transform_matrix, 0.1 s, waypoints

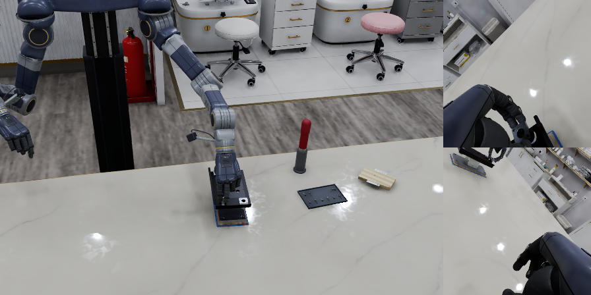R 423 -270 163, 14 12 -98, 75 63 18, 17, tips 16 25 124, 16 69 126, 6 44 74, -10 40 66, -22 39 59. L 700 340 121, 0 3 -100, -100 10 0, 21, tips 16 -27 124, 23 -64 126, 7 -64 125, -10 -43 56, -22 -42 51. Base. Camera 1896 69 1149, -80 18 -57, 20 98 2
right matrix: -0.644 0.753 0.136 0.423 0.765 0.633 0.116 -0.270 0.001 0.179 -0.984 0.163; gripper: 0.017; thumb: 0.016 0.025 0.124; index: 0.016 0.069 0.126; middle: 0.006 0.044 0.074; ring: -0.010 0.040 0.066; little: -0.022 0.039 0.059
left matrix: -0.099 -0.995 0.004 0.700 -0.995 0.099 0.026 0.340 -0.026 -0.001 -1.000 0.121; gripper: 0.021; thumb: 0.016 -0.027 0.124; index: 0.023 -0.064 0.126; middle: 0.007 -0.064 0.125; ring: -0.010 -0.043 0.056; little: -0.022 -0.042 0.051
base: 0.000 0.000 0.000

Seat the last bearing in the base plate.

right matrix: -0.641 0.757 0.128 0.423 0.767 0.629 0.124 -0.270 0.013 0.177 -0.984 0.163; thumb: 0.016 0.024 0.124; middle: 0.007 0.043 0.074; little: -0.022 0.039 0.058
left matrix: -0.113 -0.994 0.004 0.700 -0.993 0.113 0.027 0.341 -0.027 -0.001 -1.000 0.122; gripper: 0.007; thumb: 0.018 -0.045 0.119; index: 0.023 -0.055 0.122; middle: 0.006 -0.056 0.122; little: -0.021 -0.042 0.051
